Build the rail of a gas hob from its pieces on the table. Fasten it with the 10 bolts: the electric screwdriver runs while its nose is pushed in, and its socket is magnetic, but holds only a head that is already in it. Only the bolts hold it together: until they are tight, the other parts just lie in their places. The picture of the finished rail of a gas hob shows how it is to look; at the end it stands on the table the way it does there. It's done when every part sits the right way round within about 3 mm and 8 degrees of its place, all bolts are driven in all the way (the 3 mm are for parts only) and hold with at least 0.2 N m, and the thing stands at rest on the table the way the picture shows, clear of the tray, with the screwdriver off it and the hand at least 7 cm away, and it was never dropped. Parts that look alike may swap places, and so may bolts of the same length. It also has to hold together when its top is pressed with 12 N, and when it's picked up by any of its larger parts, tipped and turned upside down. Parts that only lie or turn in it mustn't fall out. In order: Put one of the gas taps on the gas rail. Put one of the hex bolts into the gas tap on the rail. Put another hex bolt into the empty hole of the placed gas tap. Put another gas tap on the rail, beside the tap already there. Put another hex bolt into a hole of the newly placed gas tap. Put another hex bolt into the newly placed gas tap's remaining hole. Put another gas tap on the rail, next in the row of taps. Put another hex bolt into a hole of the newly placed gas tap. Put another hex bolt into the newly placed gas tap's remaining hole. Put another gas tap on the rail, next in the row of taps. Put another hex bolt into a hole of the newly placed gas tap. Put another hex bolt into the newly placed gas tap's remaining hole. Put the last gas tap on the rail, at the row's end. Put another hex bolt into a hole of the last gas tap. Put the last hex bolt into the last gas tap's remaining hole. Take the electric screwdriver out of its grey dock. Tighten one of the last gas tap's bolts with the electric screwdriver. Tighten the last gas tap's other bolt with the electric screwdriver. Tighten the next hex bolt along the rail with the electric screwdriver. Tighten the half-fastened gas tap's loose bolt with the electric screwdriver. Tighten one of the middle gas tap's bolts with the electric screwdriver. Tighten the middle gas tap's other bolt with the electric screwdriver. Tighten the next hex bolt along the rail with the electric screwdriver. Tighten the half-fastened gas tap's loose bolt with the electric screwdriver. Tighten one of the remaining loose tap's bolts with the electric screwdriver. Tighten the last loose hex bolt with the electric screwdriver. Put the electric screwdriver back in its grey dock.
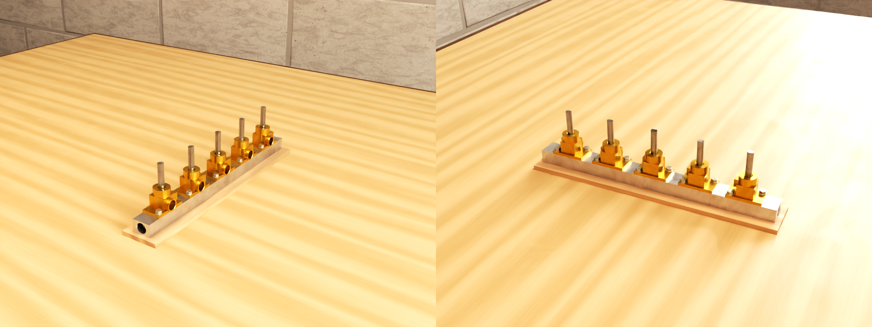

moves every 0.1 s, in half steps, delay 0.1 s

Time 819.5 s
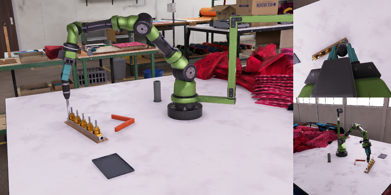C517 R405580609471595489467500594033e498522600

hold
hold
hold
hold
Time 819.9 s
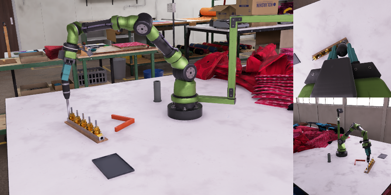C517 R405580609471595489467500594033e498522600

hold
R500508500
R500504500
R500498500
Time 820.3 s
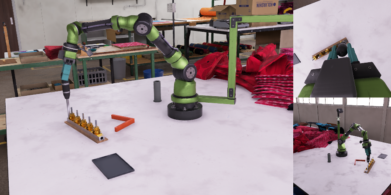C517 R405580609471595490467500594033e498522600

R500496500
R502496500
R502494500
R500492502
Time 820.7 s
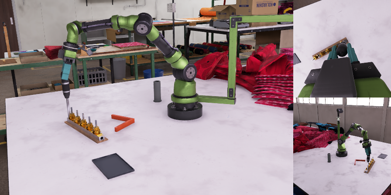C517 R405579609471595490467500595033e498522600

R500488502
hold
hold
R500496498
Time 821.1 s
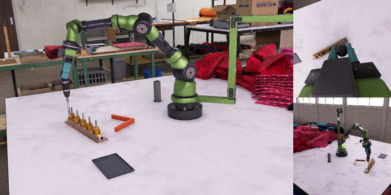C517 R405578609471595490467500595033e497522600

hold
hold
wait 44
R500494500
R498484500
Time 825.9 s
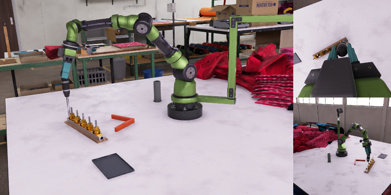C517 R405578609471595490467500595033e498522600

R496474496
R494468481
R499472470
R516484463
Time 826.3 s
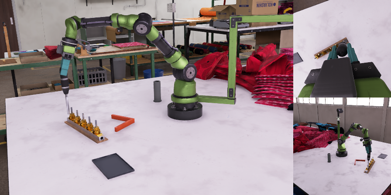C517 R404572606471595490467500595033e497522600

R531492471
R541498490
R539502508
R529502515
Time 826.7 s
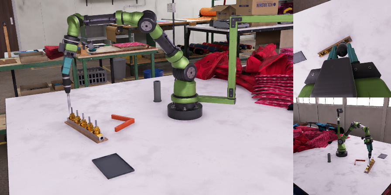C517 R411571602471595490467500595033e505517599

R515502513
R505500509
hold
R500498500
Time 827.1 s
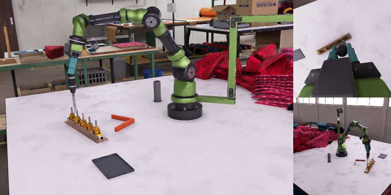C517 R414572605471595490467500595033e507516599

hold
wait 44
R502502502
R504506504
R504508504
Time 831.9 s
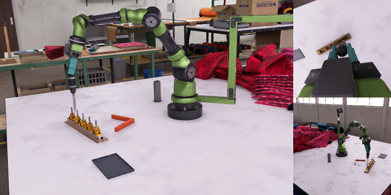C517 R414573605471595490467500594033e507516600

R502508502
R500508500
R500508502
R500508502
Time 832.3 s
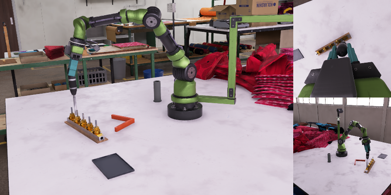C517 R414575605471595490467500594033e507516599

R500506500e499504492
R500506500
R500504502
R500504500
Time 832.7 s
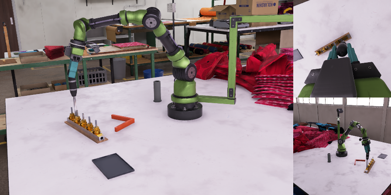C517 R414577605471595490467500595033e507516598

R500504500
R500504500
R500504500
hold
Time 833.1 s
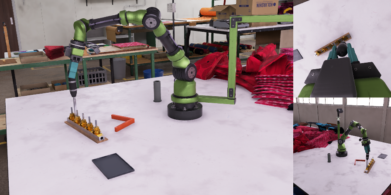C517 R414577605471595490467500594033e507516598

hold
hold
R500500500
R498498498
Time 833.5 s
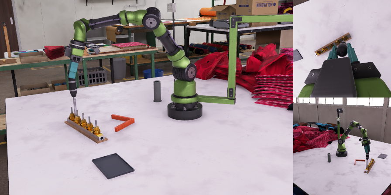C517 R414577605471595490467500595033e507516598

R494498495
hold
R498498500
R498500502
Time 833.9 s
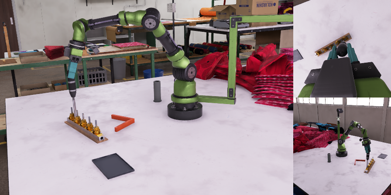C517 R413577605471595490467500594033e506517598

R498502502
R500504502
R500508500
R500512500
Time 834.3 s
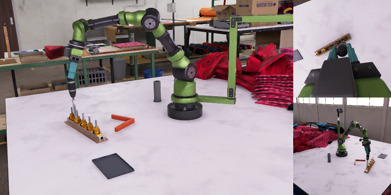C517 R413577605471595490467500594033e506517598

R500512500
R500514500
R500514500
R502514500
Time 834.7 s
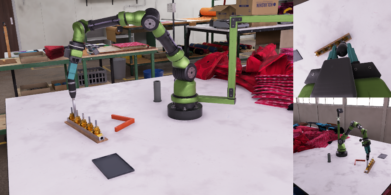C517 R413578605471595489467501594033e505517598

hold
hold
R500510500
hold
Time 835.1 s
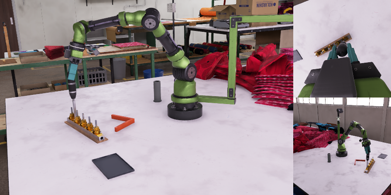C517 R413579605471595489467501594033e506517598

R500510500
R500510500
hold
R500510500
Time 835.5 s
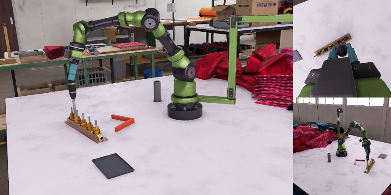C517 R413579605471595489467501594033e506517598

hold
R500512500
hold
hold
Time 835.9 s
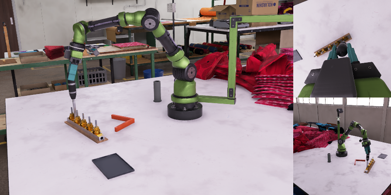C517 R413580605471595489467501594033e506517598

hold
R500512500
hold
hold
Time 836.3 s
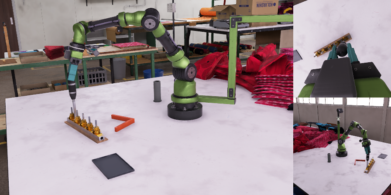C517 R413580605471595489467501594033e505517598

hold
R500512498
hold
hold
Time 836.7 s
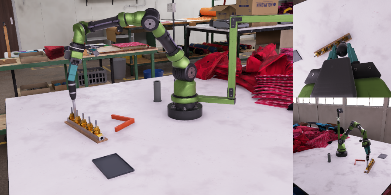C517 R413580605471595490467500594033e506517598

hold
R500512500
hold
hold
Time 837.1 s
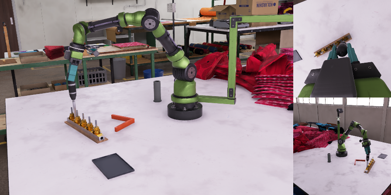C517 R413580605471595490467500594033e505517598

hold
hold
hold
hold
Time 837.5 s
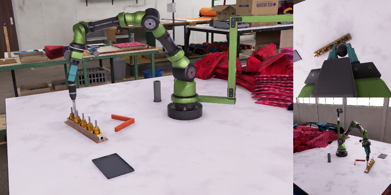C517 R413580605471595489466500594033e505517598

hold
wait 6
R500506500
R500500500
R500496500
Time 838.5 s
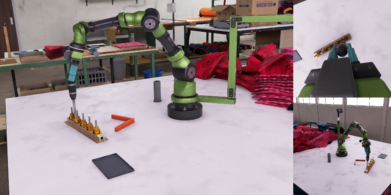C517 R413580605471595490467500594033e506517598

R500494500
R500494500
R500492500
R500490500
